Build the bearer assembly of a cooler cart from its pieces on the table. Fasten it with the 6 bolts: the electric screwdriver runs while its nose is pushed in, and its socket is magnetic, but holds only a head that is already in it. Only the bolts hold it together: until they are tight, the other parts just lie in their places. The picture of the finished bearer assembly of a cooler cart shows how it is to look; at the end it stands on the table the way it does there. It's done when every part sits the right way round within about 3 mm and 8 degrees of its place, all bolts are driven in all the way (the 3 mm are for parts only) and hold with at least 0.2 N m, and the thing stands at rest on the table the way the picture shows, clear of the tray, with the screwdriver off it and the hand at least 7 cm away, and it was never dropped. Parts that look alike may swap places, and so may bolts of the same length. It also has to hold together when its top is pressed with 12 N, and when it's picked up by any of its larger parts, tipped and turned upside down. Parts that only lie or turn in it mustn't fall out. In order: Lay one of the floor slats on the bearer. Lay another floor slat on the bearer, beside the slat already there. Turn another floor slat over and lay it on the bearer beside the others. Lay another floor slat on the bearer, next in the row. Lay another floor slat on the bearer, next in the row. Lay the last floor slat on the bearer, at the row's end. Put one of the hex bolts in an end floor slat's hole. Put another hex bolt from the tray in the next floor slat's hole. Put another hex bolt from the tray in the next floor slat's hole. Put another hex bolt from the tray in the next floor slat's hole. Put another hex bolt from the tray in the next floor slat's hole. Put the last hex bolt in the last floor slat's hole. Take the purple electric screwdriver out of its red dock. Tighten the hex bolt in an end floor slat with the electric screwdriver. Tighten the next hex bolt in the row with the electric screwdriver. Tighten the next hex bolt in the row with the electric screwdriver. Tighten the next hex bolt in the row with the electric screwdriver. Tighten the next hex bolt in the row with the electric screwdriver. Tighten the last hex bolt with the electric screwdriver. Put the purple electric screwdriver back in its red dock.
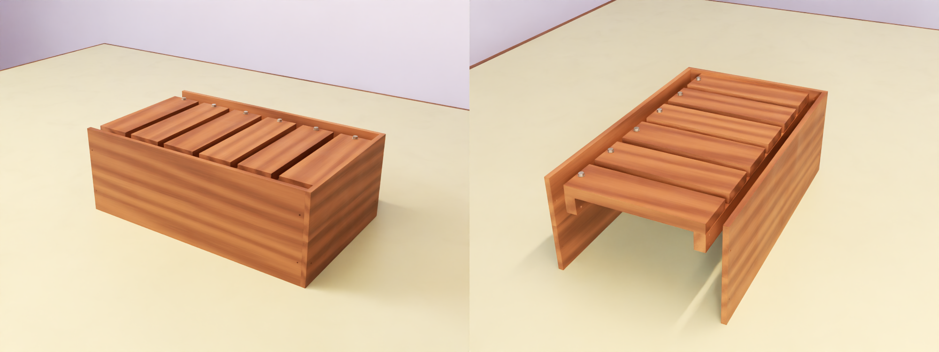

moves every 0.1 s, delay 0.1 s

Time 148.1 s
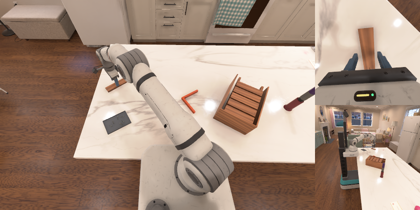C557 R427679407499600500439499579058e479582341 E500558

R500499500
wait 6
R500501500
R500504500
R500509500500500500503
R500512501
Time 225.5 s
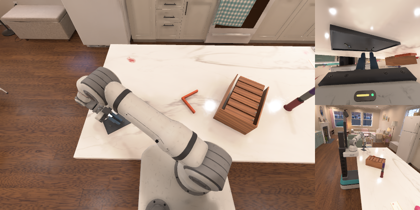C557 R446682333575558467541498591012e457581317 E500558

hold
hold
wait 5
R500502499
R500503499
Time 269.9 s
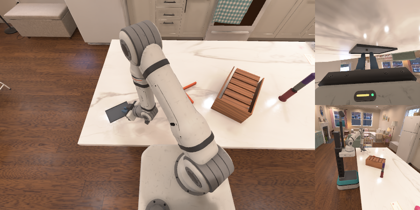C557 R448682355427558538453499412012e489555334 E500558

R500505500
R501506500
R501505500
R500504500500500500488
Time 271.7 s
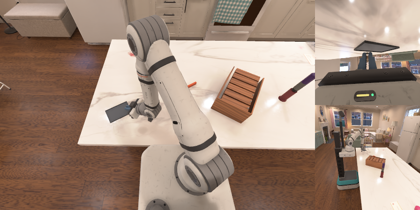C557 R454678358428558538456503410006e494552335 E500558

R543483519507497496500
R547485520508497495500
R549487520509497495500
R550488520509497495500
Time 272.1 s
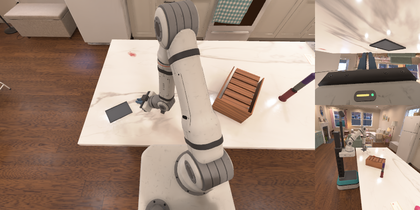C557 R472671366429558541460515410006e512545337 E500558

R550489520509496494500
R550489519509496493500
R551490518510496493500
R551490517511496492500
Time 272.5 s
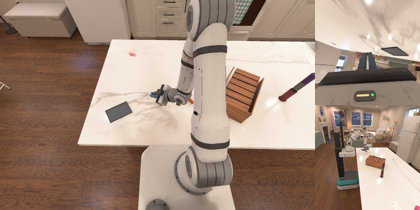C557 R494666374432558545467531411006e531540337 E500558

R551491517511496491500
R550491516510495491500
R549491515510495491500
R547492514510495490500
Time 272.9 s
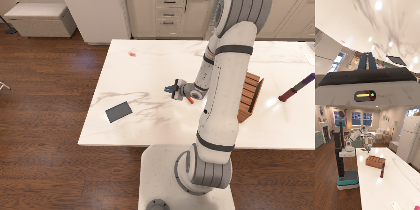C557 R516662381436559550479548415006e548537334 E500558

R544493513510494490500
R541493511509494490500
R538494510509495490500
R535494509508495491500
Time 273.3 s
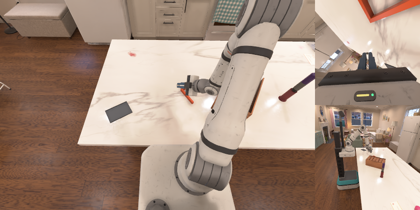C557 R534659386440560553494562422006e559535329 E500558

R532495508507495491500
R531496508506495491500
R528496506506495492500
R527496506506496492500
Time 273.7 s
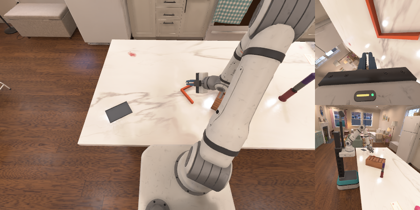C557 R548657389444562555508570429006e565535326 E500558

R526496506505496492500
R525496505504496492500
R524496505504495493500
R523497505504495493500
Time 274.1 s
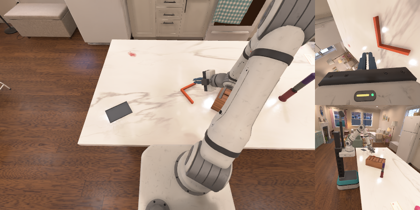C557 R559655392448564556521573435006e570534323 E500558

R522497504504496492500
R522497504504496492500
R522496504504496493500
R523497504504496493500
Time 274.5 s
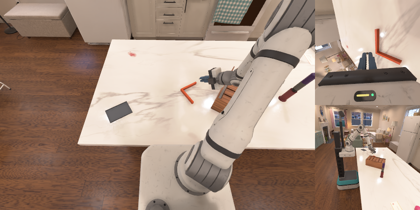C557 R568654394451567556533574441006e573534322 E500558

R523497504504495492500
R523497503504495492500
R524497503503495492500
R524497503503495491500
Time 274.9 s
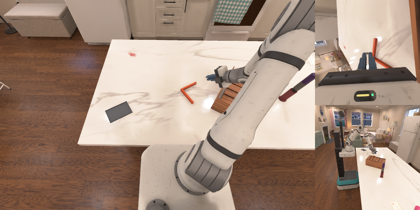C557 R578653395455568557545573448006e576535320 E500558

R524497504503495491500
R524497504504495491500
R526497504504494490500
R527497503503494490500
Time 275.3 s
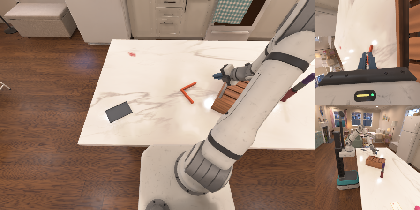C557 R588651396459571557558568456006e579535319 E500558

R528497503503494489500
R530497503503494489500
R531496503503493488500
R532496502503492488500
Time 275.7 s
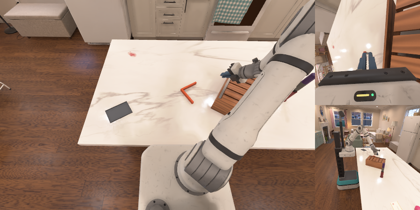C557 R601650398466575557572560465006e582536318 E500558

R534497502502492487500
R536497502502492486500
R537497503502492485500
R538497502502492485500
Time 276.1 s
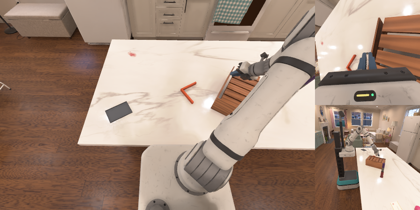C557 R615649399474579556586545477006e585538317 E500558

R539497501502491485500
R540497501501490485500
R541497500500490484500
R541498500500491484500
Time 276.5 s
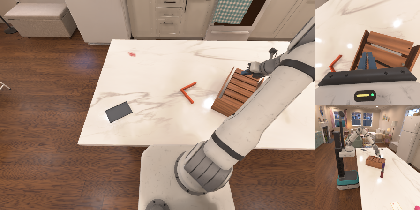C557 R632648399484582554596525491006e590541316 E500558

R540500499500491485500
R538500498499492486500
R535501498499492486500
R530503498499493488500
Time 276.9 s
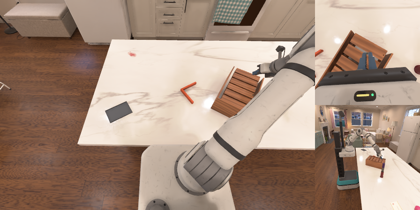C557 R648648398495585552600504504006e595545316 E500558

R527505498498494490500
R521508498498495492500
R515509498499496494500
R510510498499497496500
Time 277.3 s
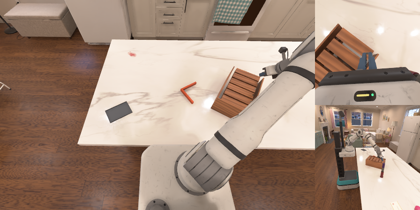C557 R659651397502587550598489514006e599550317 E500558

R506508499499498497500
R502506500
R500504500
hold
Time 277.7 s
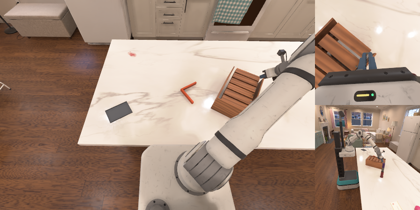C557 R661654397504587549598487516006e600552318 E500558

R500501499
hold
R500500500
hold
hold
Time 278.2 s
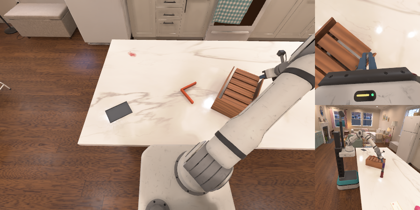C557 R661654397504587549598487516006e601552318 E500558

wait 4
R500501500
R499503500
R499504500
R500503500
R500503500
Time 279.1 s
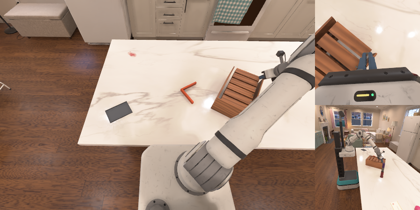C557 R661655397504587549598487516006e601552318 E500558

R500503500
R500503500
R500502500
hold
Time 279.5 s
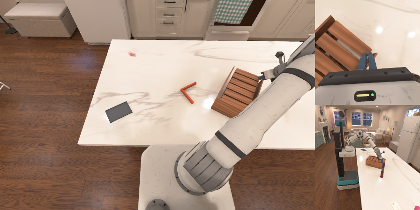C557 R661657397504587549598487516006e601553319 E500558

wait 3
R500500500
R500500500500500500514
R500500500500500500506
hold
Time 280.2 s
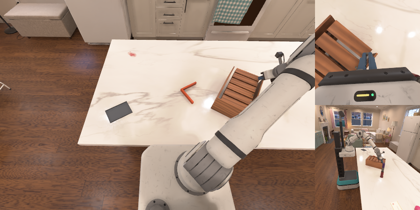C557 R661657397504587549598487516007e601553319 E500558

hold
hold
hold
hold
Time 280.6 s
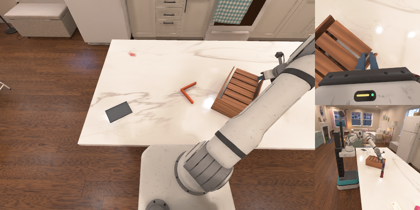C557 R661657397504587549598487516012e601553319 E500558

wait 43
R500499500
R500497500500500500513
R501491499500502500500
R502485498500505501529
R506478496499508501500
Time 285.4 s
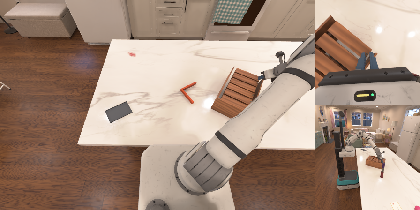C557 R661656397504587549598487515015e601553318 E500558

R511474493499512501528
R517470490499517502500
R522468486499521502500
R528468483499523502500
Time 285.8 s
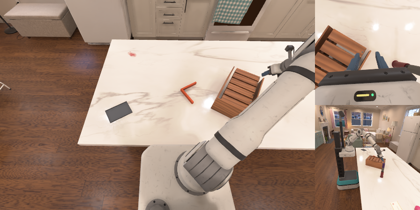C557 R667643394512588546599490493052e598546314 E500558

R532471481499524503500
R535473481499524504500
R536476480499524503500
R535480480499524503500
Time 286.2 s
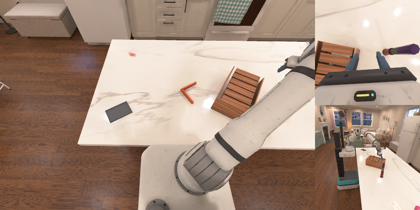C557 R679632387522589540593493464052e598544311 E500558

R535482481500523503500
R534486483500520503500
R531491486500518502500
R526498489500516501500
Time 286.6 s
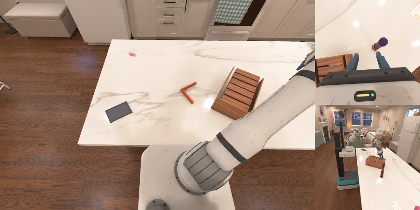C557 R694625379529591531576497436052e603548310 E500558

R522502493501513501500
R517505496501510501500
R512508498500508501500
R507507500500505500500
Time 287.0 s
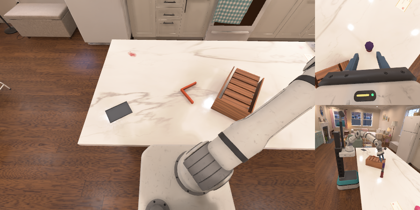C557 R703625376533591525562499422052e608554310 E500558

R504505501500502500500
R502502501500501500500
hold
hold
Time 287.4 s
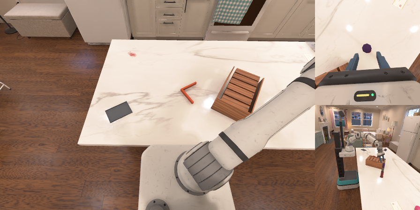C557 R706627376534591523558499419052e610557311 E500558

hold
hold
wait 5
R500501500500499500500
R501503500500497500500
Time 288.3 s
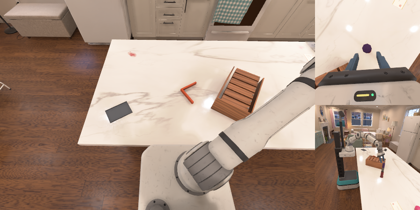C557 R706627376534591523558499419052e610557311 E500558

R502507502500494500500
R503511503500490500500
R505514504500488500500
R506516505500488500497
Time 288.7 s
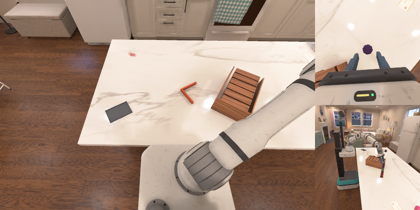C557 R707631377531591526567499426052e611559311 E500558

R506518506500491500500
R506519506500494500495
R506518505500497500505
R506516504
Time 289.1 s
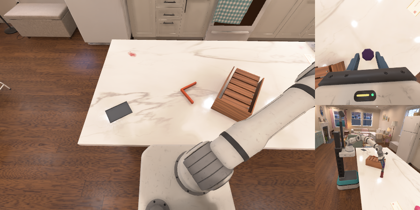C557 R709638379527591530575499434047e615567313 E500558

R504512503
R502508502
R501503501
hold
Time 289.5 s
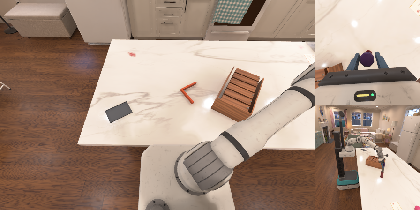C557 R711643380527591530575499434047e617573314 E500558

hold
R500500500500500500460
R500500500500500500460
R500500500500500500460
R500500500500500500460
R500500500500500500466
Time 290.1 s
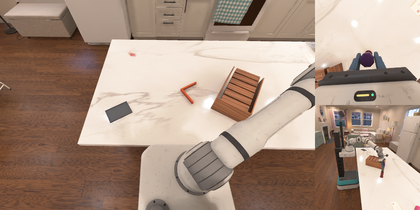C557 R711643380527591530575499434034e617573314 E500558

hold
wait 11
R500497500
R500494500
R500487500
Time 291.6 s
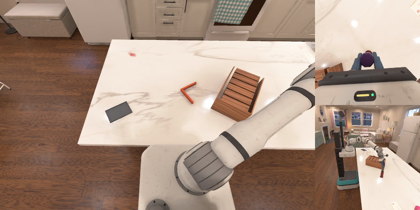C557 R711643380527591530575499434030e617573314 E500558

R500478500
R500470499
R500465499
R498461499
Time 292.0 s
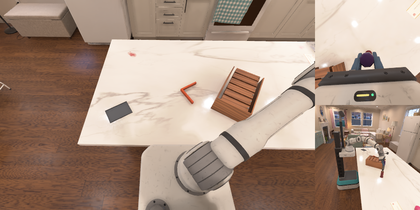C557 R711634380527591530575499434030e617572313 E500558

R496461498501499500500
R489462496501497500500
R482464492500495500500
R472468489500493500500
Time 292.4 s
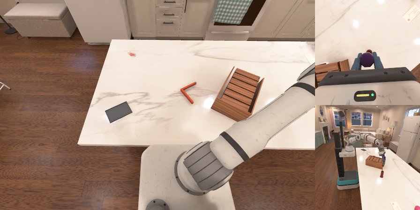C557 R707618379526591531577499437030e614565312 E500558

R463473485500492500500
R457478482500491500500
R453482481500491500500
R452486480500491500500
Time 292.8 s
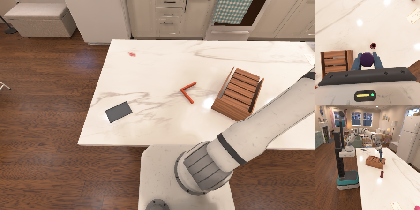C557 R692608373523591534584499446030e603544305 E500558

R451488480499491501500
R450489480499490501500
R451491480500490500500
R451493480500490500500
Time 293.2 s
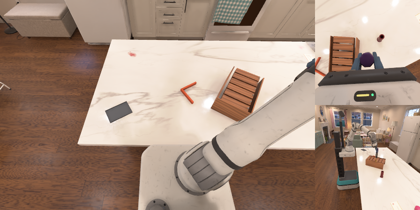C557 R671604364518591537591499458030e587528295 E500558

R451493480500491501500
R451495481499491501500
R452496481499491500500
R455497482500491500500
